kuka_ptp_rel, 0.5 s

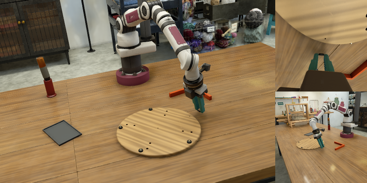R joints -11 64 63 -4 79 44, 455 158 28, -25 26 -93, -90 -43 12, 15. Camera 1395 -280 634, -88 19 -45, 25 96 -10

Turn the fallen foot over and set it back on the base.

PTP_REL {A1 -13.97, A2 -4.65, A3 7.79, A4 -30.41, A5 -13.41, A6 34.23}
GRIP(13.4)
